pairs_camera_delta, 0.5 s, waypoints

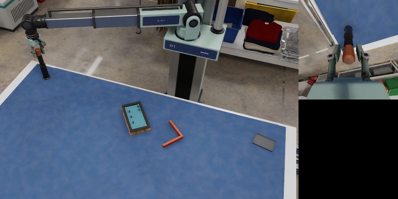R -687 -284 1829, -1 66 75, -59 60 -54, 44. Base. Camera 1390, 1 -66 -75

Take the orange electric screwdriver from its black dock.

position x=+1 y=-4 z=-3 grip=-44 | base forward=+0 left=+0 turn_left=+0.0
